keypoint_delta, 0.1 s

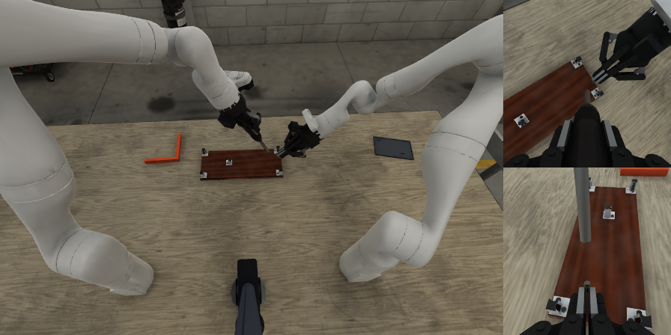R 116 727 541, -73 66 -18, -20 4 98, 2. L -5 563 514, 42 90 13, 81 -30 -51, 28. Camera 813, 0 84 55, 100 0 0

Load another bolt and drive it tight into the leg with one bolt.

R486510497496495504497494495 L500499500478509514522492486
